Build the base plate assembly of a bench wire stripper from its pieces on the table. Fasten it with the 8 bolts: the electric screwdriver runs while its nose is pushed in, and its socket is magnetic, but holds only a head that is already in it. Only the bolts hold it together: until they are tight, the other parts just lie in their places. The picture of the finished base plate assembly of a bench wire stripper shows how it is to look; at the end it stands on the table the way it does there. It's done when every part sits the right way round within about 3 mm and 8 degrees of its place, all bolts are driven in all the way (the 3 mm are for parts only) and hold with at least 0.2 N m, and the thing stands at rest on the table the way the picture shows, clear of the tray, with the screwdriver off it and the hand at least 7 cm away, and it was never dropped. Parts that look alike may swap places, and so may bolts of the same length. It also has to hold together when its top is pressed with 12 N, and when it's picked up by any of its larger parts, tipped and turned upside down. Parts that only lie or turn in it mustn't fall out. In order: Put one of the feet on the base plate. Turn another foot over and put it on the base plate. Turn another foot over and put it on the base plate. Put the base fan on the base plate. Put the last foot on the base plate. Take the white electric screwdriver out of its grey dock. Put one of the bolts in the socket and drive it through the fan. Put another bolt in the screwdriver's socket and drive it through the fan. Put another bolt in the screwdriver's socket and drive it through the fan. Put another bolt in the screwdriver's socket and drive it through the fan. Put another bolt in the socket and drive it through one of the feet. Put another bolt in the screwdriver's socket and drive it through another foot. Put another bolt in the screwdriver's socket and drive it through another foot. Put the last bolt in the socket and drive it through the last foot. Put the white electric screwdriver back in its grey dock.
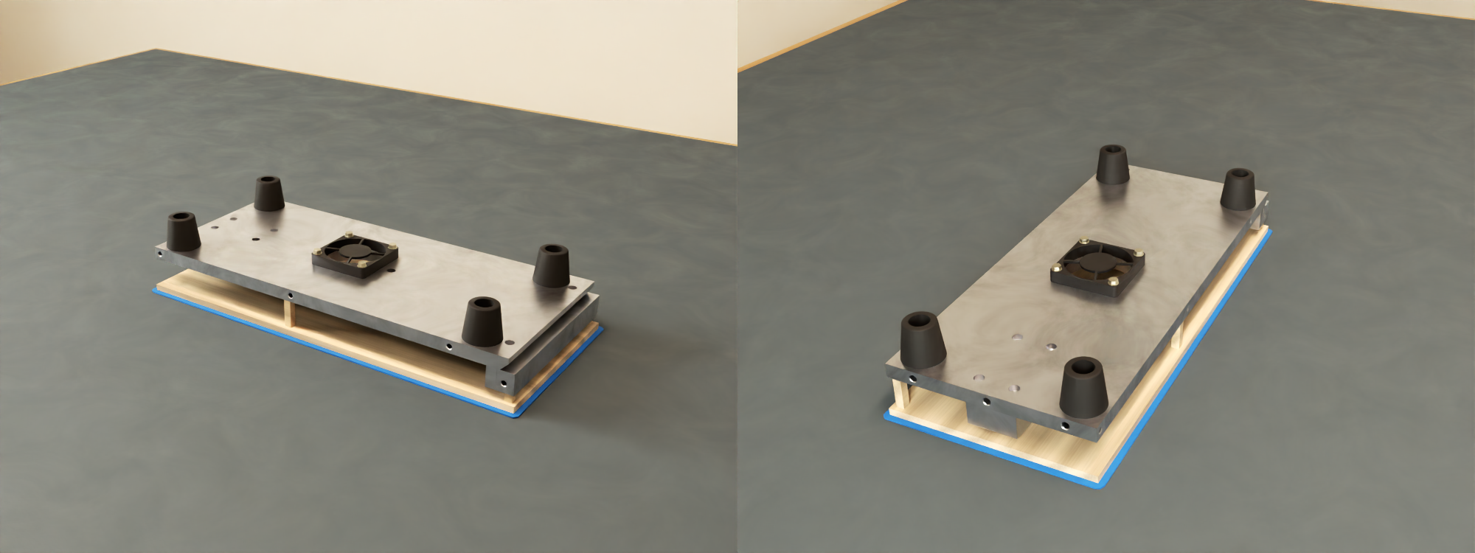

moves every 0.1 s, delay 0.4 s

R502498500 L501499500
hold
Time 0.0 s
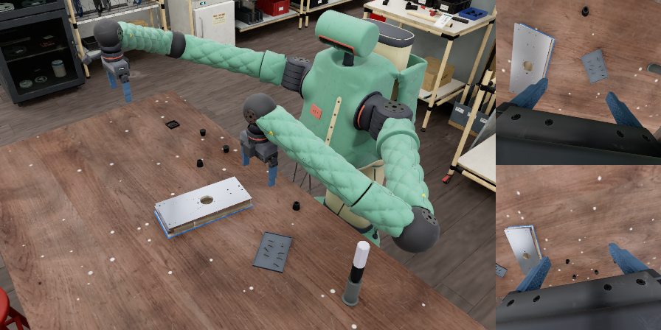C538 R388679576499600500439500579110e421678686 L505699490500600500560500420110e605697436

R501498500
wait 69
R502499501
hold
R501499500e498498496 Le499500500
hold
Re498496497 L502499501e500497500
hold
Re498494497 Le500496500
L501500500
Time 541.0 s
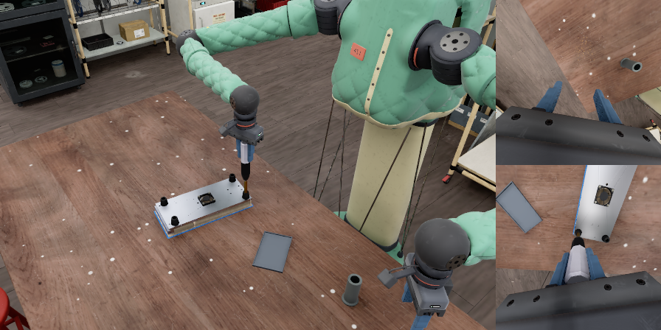C538 R496712527499600498419500559029e444661643 L581694372500600500505500600060e700644416

R500502502
hold
R500503502
hold
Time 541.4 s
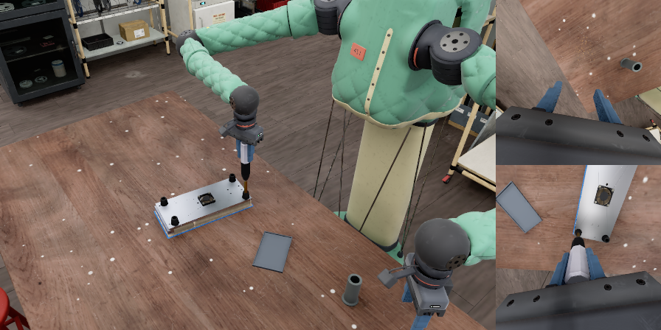C538 R496712527500600499419500559029e444661643 L581694372500600500505500600060e700644416

hold
hold
hold
hold
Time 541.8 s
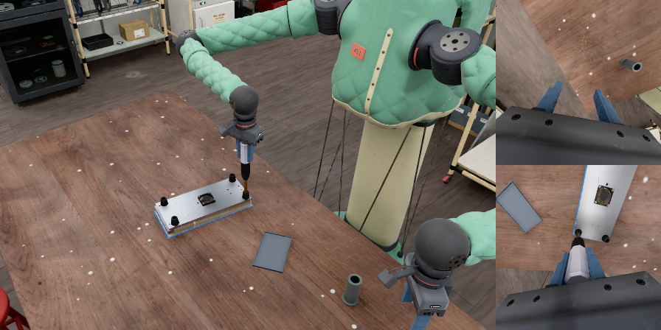C538 R496712527500600499419500558029e444662643 L581694372500600500505500600060e700644416

hold
hold
hold
hold
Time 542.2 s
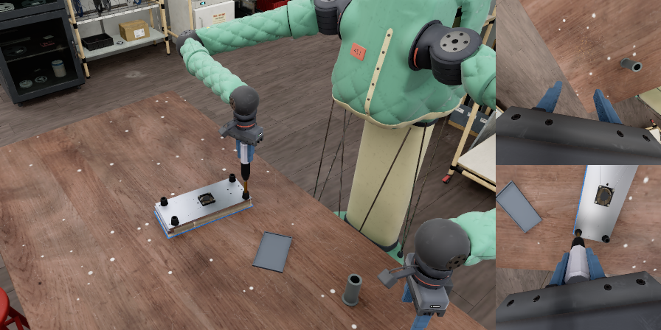C538 R496713527500600499418500558029e444662643 L581694372500600500505500600060e700644416

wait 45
R500501502
R500498502
R500494502
R500489502
R500482501
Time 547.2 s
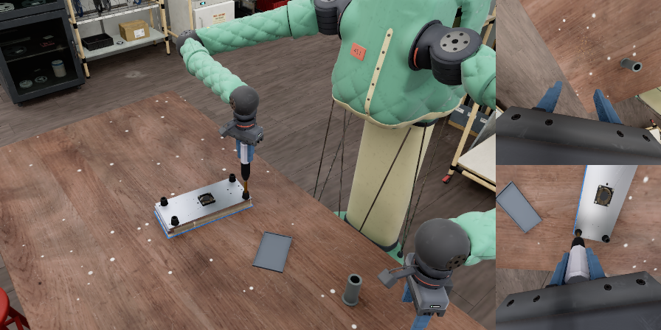C538 R496712527500600499419501558029e444662643 L581694372500600500505500600060e700644416

R504476497501500501500
R509475491
R518480480
R526486471
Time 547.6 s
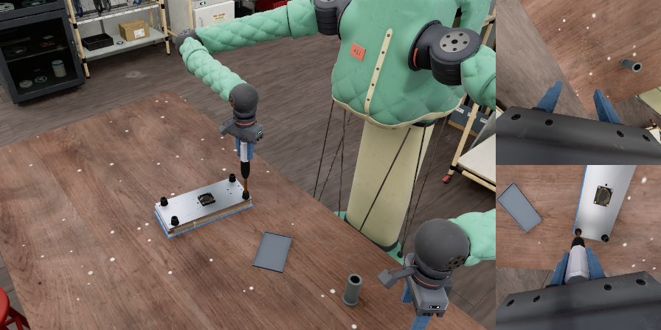C538 R495710527500600499419501559029e444661643 L581694372501600500505500600060e700644416

R530491464
R530493460
R532494458
R533493459
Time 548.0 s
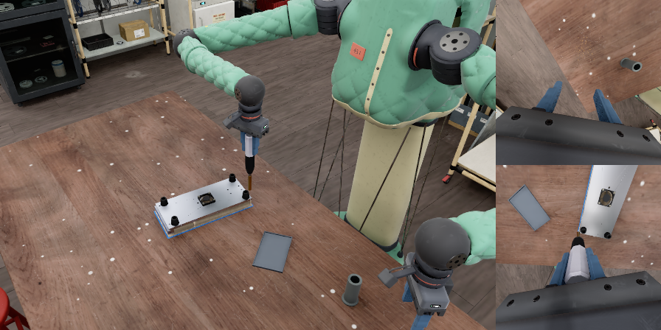C538 R501701521499600500419499559029e443658635 L581694372500600500505500600060e700644416

R534492458
R535491456499500500500
R532492458
R530492460
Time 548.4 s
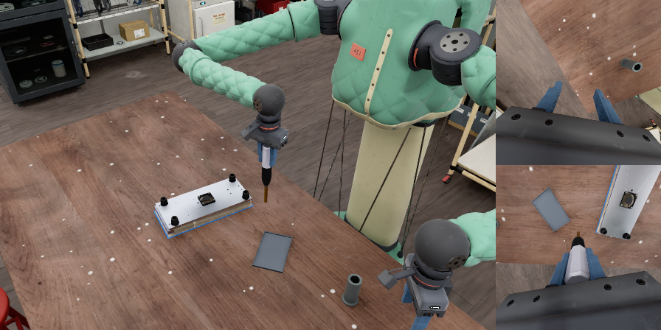C538 R514699503499600500419499559029e446659611 L581695371501600500505500600060e700644416

R531493462
R533494463
R534494462
R534493461
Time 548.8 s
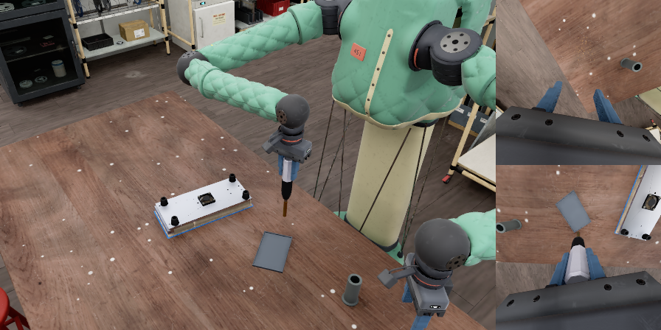C538 R528697484499600500419499559029e453658587 L581694372500600500505500600060e700644416

R534492460499503500500
R533493460499506500500e534501455
R531495461499514500500
R530496461499524500500
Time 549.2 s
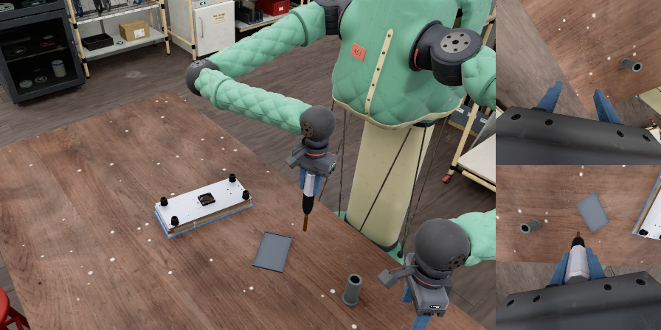C538 R542695467499600500419499559029e462657567 L581694372500600500505500600060e700644416

R528495462499534500500e533485462
R528496463499541500500e534483463
R525499467499541500500
R523506472500536500500
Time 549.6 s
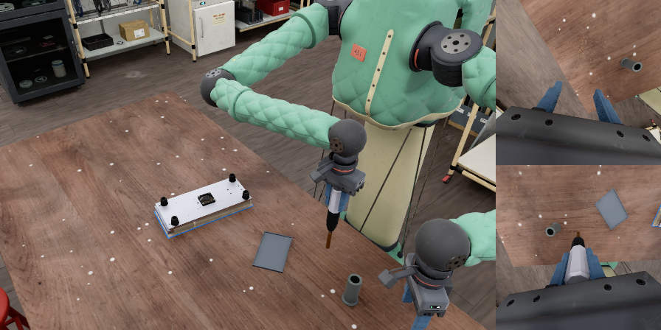C538 R556694449499600500429499570029e476656548 L581694372500600500505500600060e700644416

R515512481499526500500
R508517490499517500500
R502519497499509500500
R500519500
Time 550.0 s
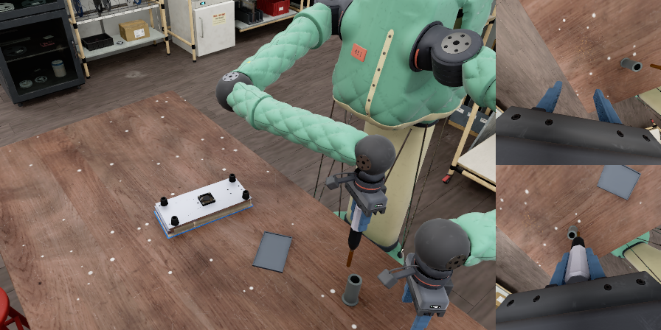C538 R568694433499600501477499597029e489651534 L581694372500600500505500600060e700644416

R500515502
R500508502
R501502501
hold
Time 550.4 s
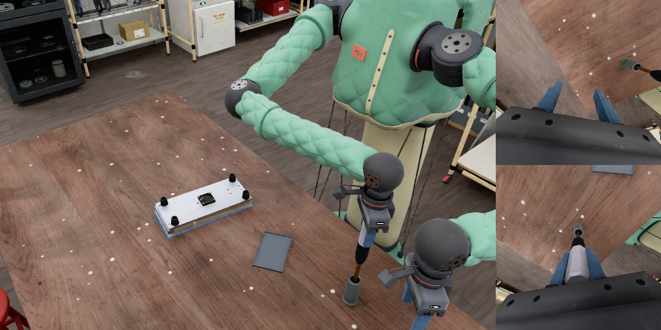C538 R571702428499600500499500600029e495655530 L581694372500600500505500600060e700644416

hold
R499497502
hold
hold
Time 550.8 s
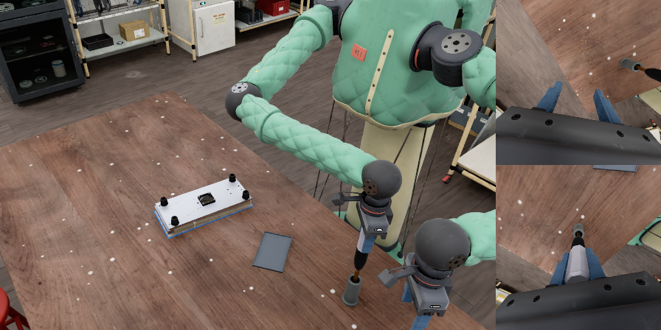C538 R571706428499600500499500600029e496658531 L581694372500600500505500600060e700644416

R501499502
R501502502
R500507502
R500511502
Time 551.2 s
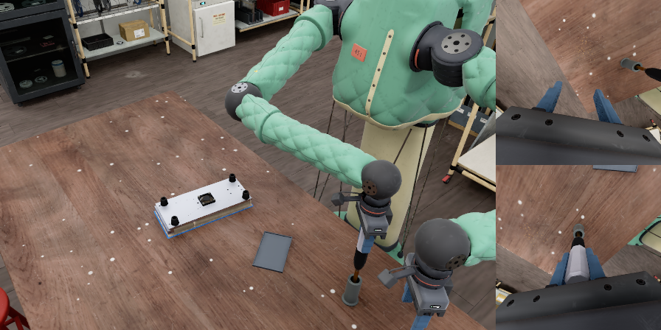C538 R571706428499600500499500600029e495658531 L581694372500600500505500600060e700644416

R501514503
R501516502
R500517502e509515498
R500516502
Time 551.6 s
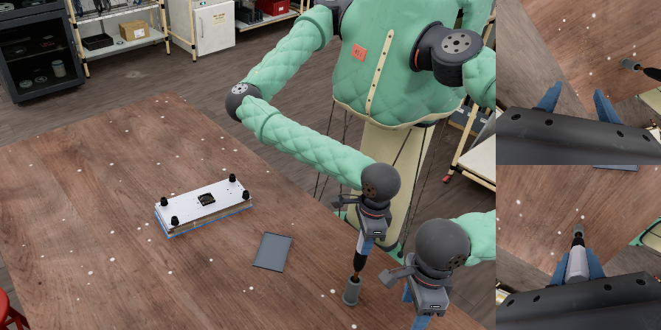C538 R571709429499600500499500600029e496659531 L581694372500600500505500600060e700644416

R500514502
R501509501
R501505501
R501502501
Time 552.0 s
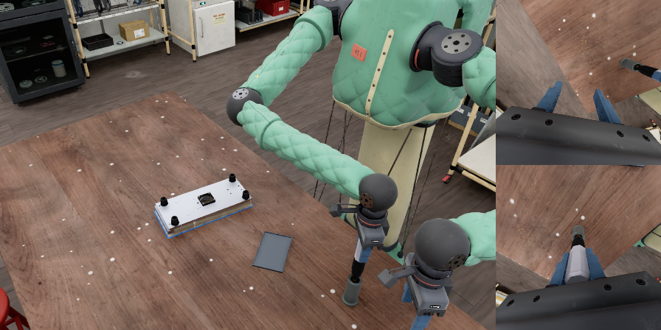C538 R571717429499600500499500600029e496663532 L581694372500600500505500600060e700644416

R500500502
R501499502
hold
R500499501
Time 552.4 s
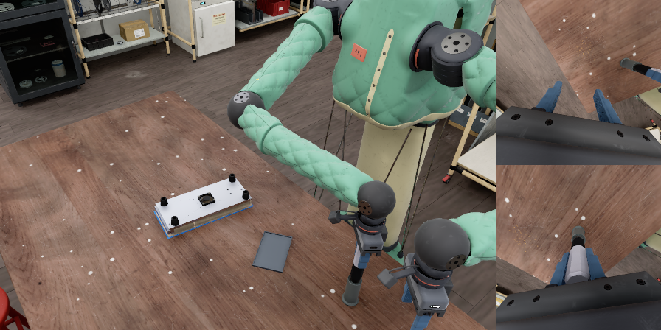C538 R571722429499600500499500600029e497666532 L581694372500600500505500600060e700644416

hold
hold
hold
R501500502500500500527
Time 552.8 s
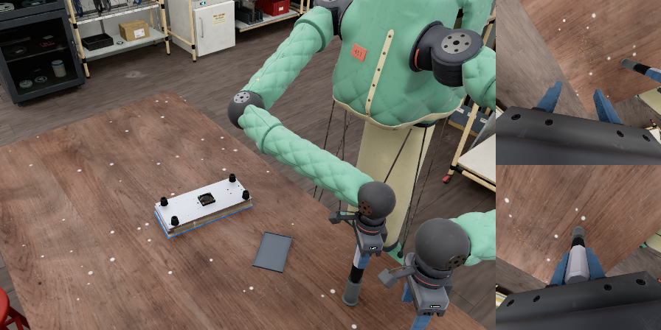C538 R571722429498600500499500600029e497666532 L581694372500600500505500600060e700644416

hold
hold
R500499501
hold
hold
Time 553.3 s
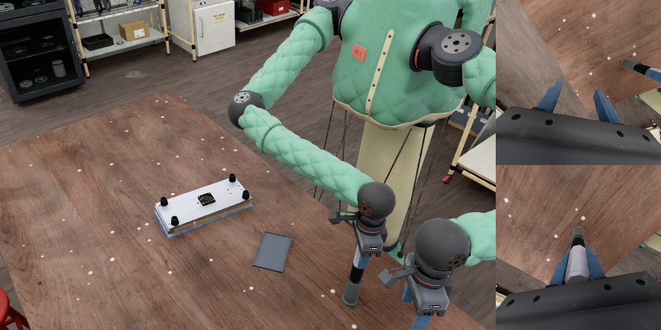C538 R571722429499600501499499600035e497666532 L581694372500600500505500600060e700644416

hold
hold
hold
hold
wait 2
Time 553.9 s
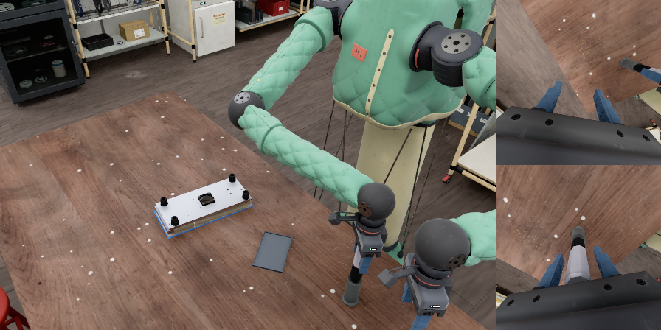C538 R571723429499600501499499600056e497667532 L581694372500600500505500600060e700644416

R500494501
R500489501
R500481501
R500473502
R501465502
R501462503
R501463503
R500468503
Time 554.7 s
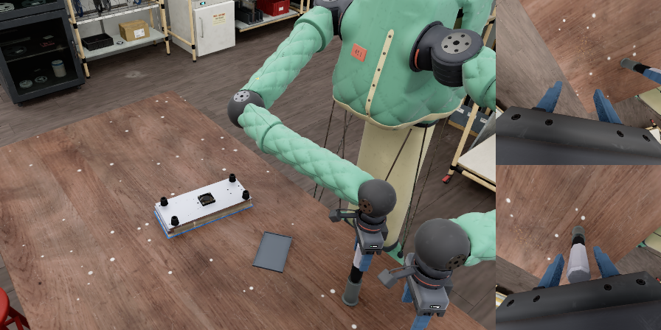C538 R571719429499600501499499600056e497664532 L581694372500600500505500600060e700644416

R500476502e505495495
R500485501
R500494501
hold
